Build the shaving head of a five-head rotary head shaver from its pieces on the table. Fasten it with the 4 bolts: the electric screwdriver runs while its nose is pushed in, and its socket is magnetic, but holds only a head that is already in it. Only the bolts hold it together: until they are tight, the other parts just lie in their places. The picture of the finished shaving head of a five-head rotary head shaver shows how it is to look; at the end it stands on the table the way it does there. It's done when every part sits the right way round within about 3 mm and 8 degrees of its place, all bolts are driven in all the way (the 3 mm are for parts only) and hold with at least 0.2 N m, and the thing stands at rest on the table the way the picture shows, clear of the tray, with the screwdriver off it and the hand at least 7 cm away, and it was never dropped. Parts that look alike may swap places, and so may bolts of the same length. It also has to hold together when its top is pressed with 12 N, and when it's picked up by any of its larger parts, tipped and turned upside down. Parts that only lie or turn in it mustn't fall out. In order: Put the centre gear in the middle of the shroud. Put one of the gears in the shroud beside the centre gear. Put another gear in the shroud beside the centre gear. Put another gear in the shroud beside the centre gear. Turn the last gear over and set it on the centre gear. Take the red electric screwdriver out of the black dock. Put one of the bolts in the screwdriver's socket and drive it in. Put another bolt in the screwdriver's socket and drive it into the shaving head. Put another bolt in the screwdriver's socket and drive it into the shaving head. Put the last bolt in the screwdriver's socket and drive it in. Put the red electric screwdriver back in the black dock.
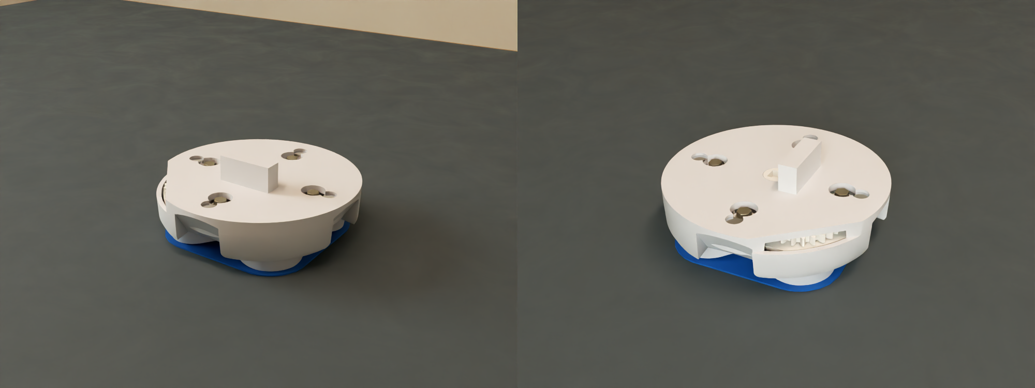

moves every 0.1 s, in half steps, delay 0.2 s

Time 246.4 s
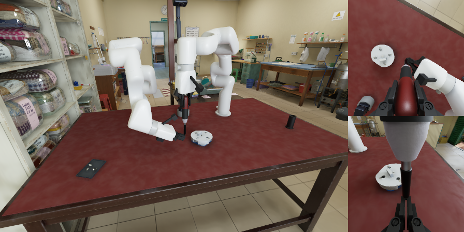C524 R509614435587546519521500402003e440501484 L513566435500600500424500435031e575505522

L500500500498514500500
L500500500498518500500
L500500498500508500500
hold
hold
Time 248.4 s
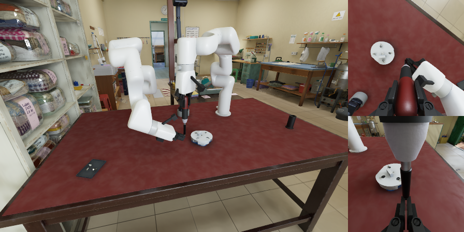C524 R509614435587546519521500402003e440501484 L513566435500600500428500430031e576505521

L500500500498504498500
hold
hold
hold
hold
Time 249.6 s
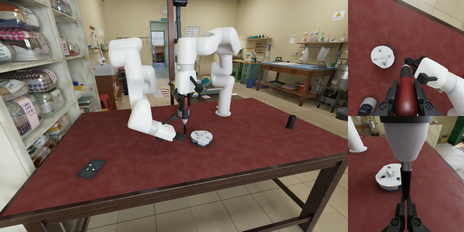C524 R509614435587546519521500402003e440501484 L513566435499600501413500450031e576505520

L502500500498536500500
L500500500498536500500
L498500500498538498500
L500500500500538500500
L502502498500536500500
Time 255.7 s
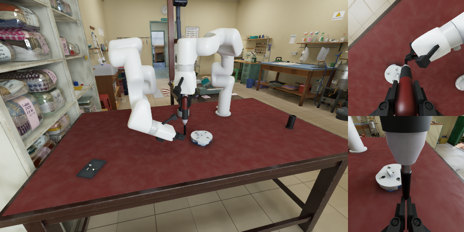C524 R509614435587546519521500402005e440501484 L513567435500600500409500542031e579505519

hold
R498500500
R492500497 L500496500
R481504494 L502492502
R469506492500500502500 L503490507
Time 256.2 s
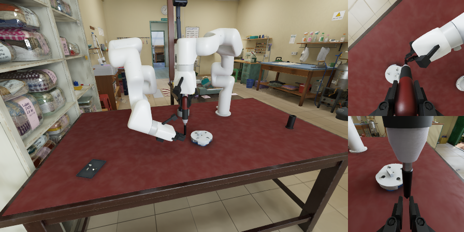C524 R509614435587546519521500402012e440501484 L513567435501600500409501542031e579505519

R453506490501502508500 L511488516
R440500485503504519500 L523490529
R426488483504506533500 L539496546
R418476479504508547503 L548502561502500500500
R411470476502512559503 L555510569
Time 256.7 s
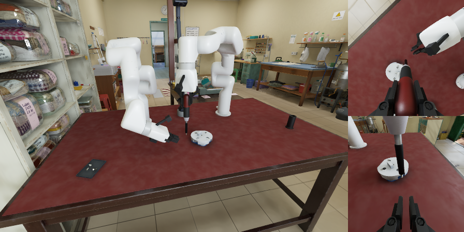C524 R495614431580557517518504402012e439498489 L518565442501600500409501542031e584500526

R407472475502514565503 L553514566
R403474472500518569497 L545520555
R398478469496520568500 L535522541
R397482471495520564500 L522524526
R396484469494520558500 L508520514
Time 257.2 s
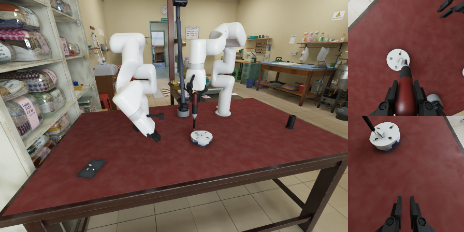C524 R471608424542590509500510400010e442492507 L530569457500600500409500542031e593493543

R400488470496522546500 L503512505
R398494469496522534500 L500506502
R401502472498522520500
R401504472499522508500
R401508472500522502500 L500498500
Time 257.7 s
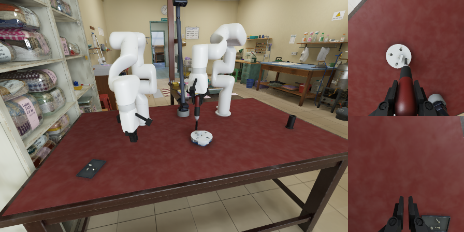C524 R441605415501600501475501403009e440492507 L532573459500600501409500542031e594492544

R405514473500522502500
R403522472500522502500
R407528473500522500500
R409534475500522500500
R413536476500520500500
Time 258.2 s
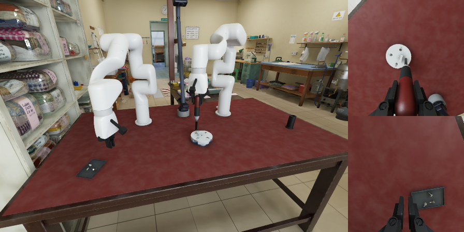C524 R417609408500600500458500409009e435496496 L532573459501600501409500542031e594492544

R427540479500518502500
R444542482498514502500
R464536485498510500500
R481526493
R495516495
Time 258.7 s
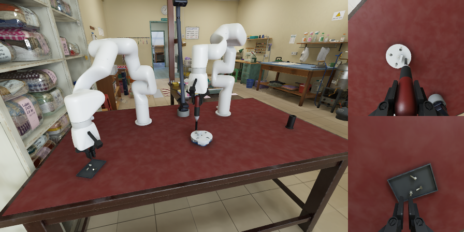C524 R398620402500600501443501418009e428502484 L532573459501600501409500542031e594492544

R498510502500500502500
hold
hold
hold
hold
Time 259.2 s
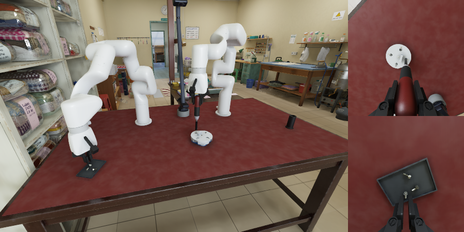C524 R396623402500600500442500418009e428503483 L532573459501600501409500542031e593492544

hold
hold
hold
hold
hold
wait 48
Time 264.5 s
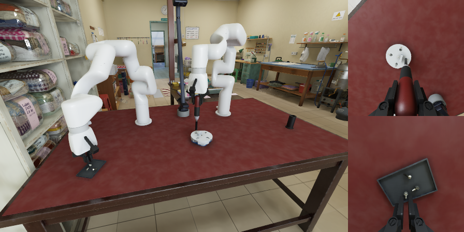C524 R396622402500600500442500418009e428503483 L532573459501600501409500542031e593492544

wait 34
L500500500
L500502502
L502506502
L500508502
L500508500
L500510500
L502510500
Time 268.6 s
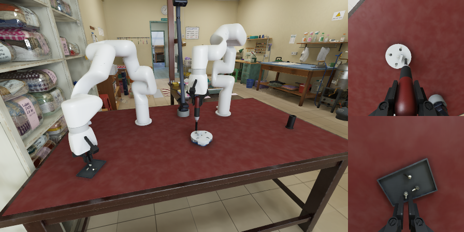C524 R396622402500600500442500418009e428503483 L532575460500600501409500542031e593492544

L502508500
L500506500
L500504500
L500498500
hold
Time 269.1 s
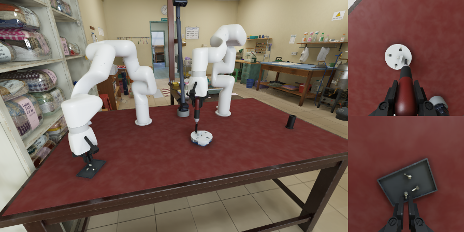C524 R396622402500600500442500418009e428503483 L532578460501600501409500542031e593493544

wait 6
L500500500
hold
L500502502
hold
hold
L500500500
hold
hold
hold
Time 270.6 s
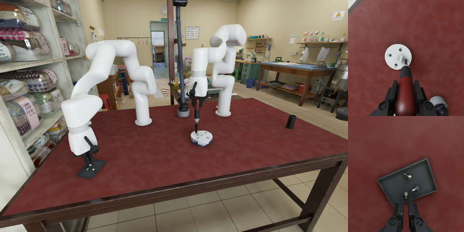C524 R396622402500600500442500418009e428503483 L532578460501600500409500542031e593493544

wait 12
L500500502
hold
hold
L498500500
L500500500
hold
L502500500
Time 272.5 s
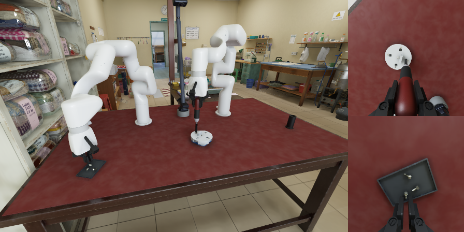C524 R396622402500600500442500418009e428503483 L532578460501600500409501542031e593493544

hold
hold
L500500502
hold
hold
hold
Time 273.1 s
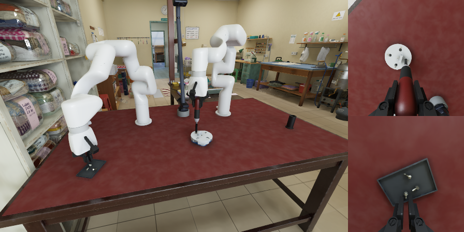C524 R396622402500600500442500418009e428503483 L532578460500600500409500542031e593492544

L500498498
hold
hold
hold
hold
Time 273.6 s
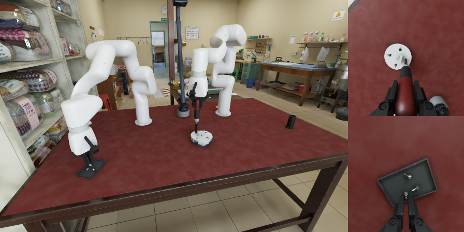C524 R396622402500600500442500418009e428503483 L532578460500600501409500542031e593493544

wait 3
L498500500
L498502500
hold
L500500498
L500502498
hold
L502500500
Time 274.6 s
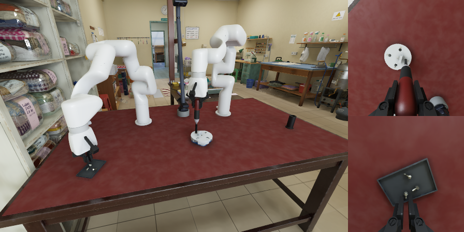C524 R396622402500600500442500418009e428503483 L532579460501600501409500542031e593493543

L502500502
L500502502
L500502500
hold
L500500500
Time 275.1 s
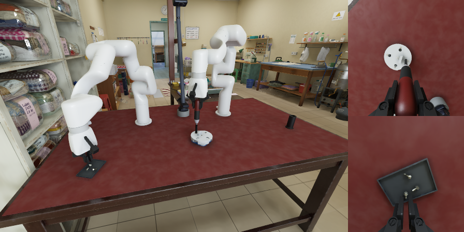C524 R396622402500600500442500418009e428503483 L532580460500600501409500542031e593493543

hold
L500500500500500500500
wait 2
L500504500
L500506500
L500510500
hold
L500510500
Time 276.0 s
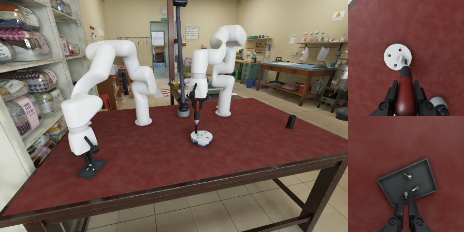C524 R396622402500600500442500418009e428503483 L532580460501600501409500542031e593493543

hold
L502510502
L502510502
hold
L500512500
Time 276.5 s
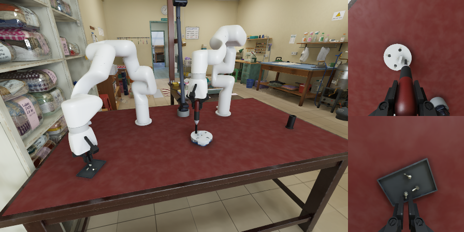C524 R396622402500600500442500418009e428503483 L532580460501600501409500542031e593493543

hold
hold
L502510502
L502512502
hold
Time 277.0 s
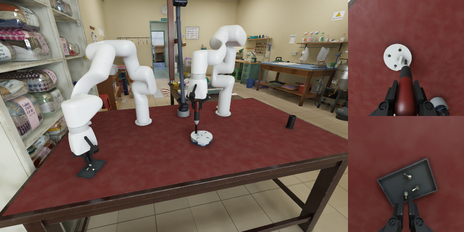C524 R396622402500600500442500418009e428503483 L532581460501600501409500542031e593493543

hold
hold
hold
L502512500
hold
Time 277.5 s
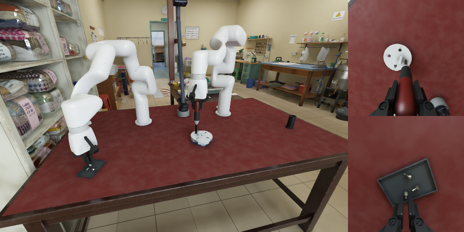C524 R396622402500600500442500418009e428503483 L532581460501600501409500542031e593493543

hold
L500512502
hold
hold
hold
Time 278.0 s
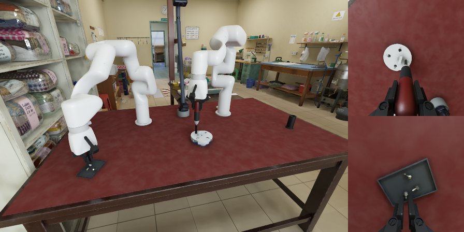C524 R396622402500600500442500418009e428503483 L532581460501600501409500542031e593493542

L502512500
hold
hold
hold
L502512502
